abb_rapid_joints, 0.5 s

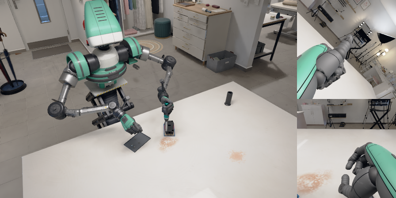R joints 43 48 -61 119 -5 -54 112, 550 -68 879, 46 53 -71, 88 -38 29, 3, tips 18 33 107, 18 60 108, 7 43 74, -10 40 66, -22 39 59. L joints 61 51 -74 106 136 21 18, 599 38 998, 34 -94 -1, -94 -34 -4, 0, tips 66 -95 80, 22 -38 68, 5 -36 69, -11 -31 65, -27 -38 71. Torso joints 230. Base. Camera 1316 -552 1738, -67 47 -58, 60 80 -4
T_ROB_R: MoveAbsJ [43.2,47.5,-60.7,118.9,-5.1,-53.7,111.7], vmax, fine, tool0;
T_ROB_R: g_MoveTo 3.5;
T_ROB_R: Set_thumb [17.6,33.4,106.6];
T_ROB_R: Set_index [18.2,60.4,107.8];
T_ROB_R: Set_middle [6.6,43.4,73.7];
T_ROB_R: Set_ring [-10.0,40.2,66.0];
T_ROB_R: Set_little [-21.5,39.4,59.0];
T_ROB_L: MoveAbsJ [61.2,51.1,-73.7,106.2,135.6,21.2,17.7], vmax, fine, tool0;
T_ROB_L: g_MoveTo 0.0;
T_ROB_L: Set_thumb [65.8,-94.5,79.6];
T_ROB_L: Set_index [21.8,-37.7,67.9];
T_ROB_L: Set_middle [4.9,-35.7,68.7];
T_ROB_L: Set_ring [-11.4,-31.3,64.9];
T_ROB_L: Set_little [-27.4,-37.9,70.9];
Set_torso [229.9];
Set_base [0.0,0.0,0.0];

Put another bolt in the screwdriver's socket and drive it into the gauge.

T_ROB_R: MoveAbsJ [43.3,47.5,-60.7,118.8,-5.1,-53.7,111.6], vmax, fine, tool0;
T_ROB_R: g_MoveTo 3.4;
T_ROB_R: Set_thumb [17.7,33.8,106.3];
T_ROB_R: Set_index [18.2,60.2,107.5];
T_ROB_R: Set_middle [6.6,43.4,73.9];
T_ROB_R: Set_ring [-10.0,40.1,65.8];
T_ROB_R: Set_little [-21.4,39.4,58.3];
T_ROB_L: MoveAbsJ [60.3,50.7,-73.2,105.6,134.2,20.8,18.4], vmax, fine, tool0;
T_ROB_L: Set_thumb [64.2,-95.3,79.8];
T_ROB_L: Set_index [21.7,-39.2,63.7];
T_ROB_L: Set_middle [5.0,-38.2,64.3];
T_ROB_L: Set_ring [-11.9,-33.6,60.2];
T_ROB_L: Set_little [-27.6,-38.9,69.6];
